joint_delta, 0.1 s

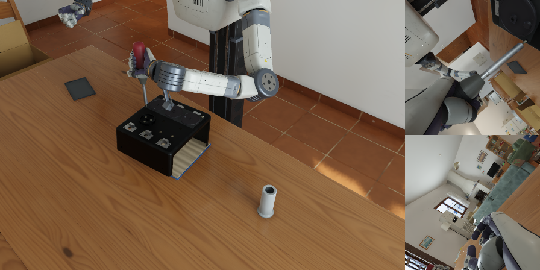R joints 12 97 -53 110 51 54 118, 442 -333 1069, 15 97 17, 99 -15 0, 3, tips 17 34 107, 18 60 108, 7 43 74, -10 40 66, -21 39 59. L joints 34 35 -25 96 120 -76 -158, 532 78 1043, 50 -86 -9, 86 49 15, 0, tips 37 -65 102, 20 -35 72, 5 -33 72, -9 -28 68, -21 -28 66. Torso joints 704. Base. Camera 1078 919 1611, -55 -50 -66, -67 74 0

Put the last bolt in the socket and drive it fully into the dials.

R500500500500498501501501t500499501i500500500m500500500r500500500l500500499 L500501498501498500502500t498494497i502493481m500488485r498484487l498488480 B500500500
